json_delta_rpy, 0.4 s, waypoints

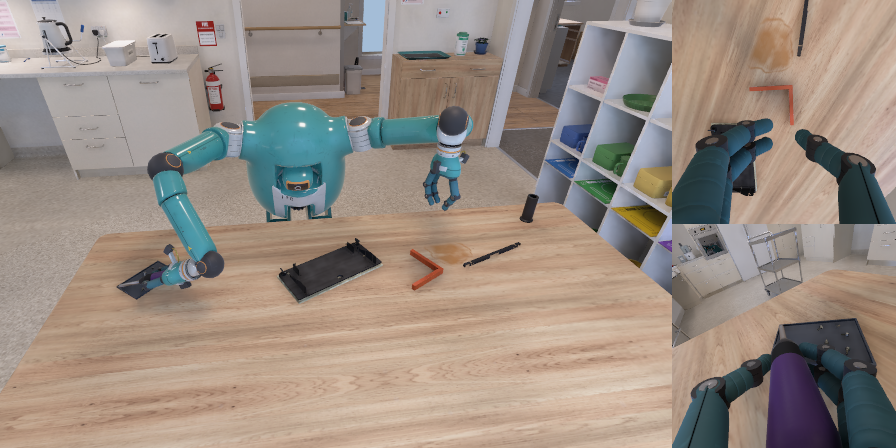R 504 -454 815, -35 -83 -44, -86 47 -20, 24, tips 0 -19 143, 12 23 146, -12 21 146. L 522 379 1023, 0 0 -100, 91 41 0, 24, tips 0 21 145, 12 -20 147, -12 -20 147. Base. Camera 1442 -45 1586, -83 12 -55, 14 99 0

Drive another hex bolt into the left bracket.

{"right": {"position": {"x": -0.6, "y": -0.4, "z": -0.2}, "rotation": {"roll": -1.0, "pitch": -3.0, "yaw": -1.5}, "grip": 0.07, "thumb": {"thumb_x": 0.0, "thumb_y": 25.5, "thumb_z": -12.8}, "index": {"index_x": 0.0, "index_y": -25.2, "index_z": -9.7}, "middle": {"middle_x": 0.0, "middle_y": -21.6, "middle_z": -9.1}}, "left": {"position": {"x": -0.1, "y": 0.1, "z": -0.2}, "thumb": {"thumb_x": 0.0, "thumb_y": 0.7, "thumb_z": 0.1}, "index": {"index_x": 0.0, "index_y": -0.1, "index_z": -0.1}, "middle": {"middle_x": 0.0, "middle_y": -0.8, "middle_z": 0.1}}, "base": {"forward": 0.0, "left": -0.1, "turn_left": 0.0}}
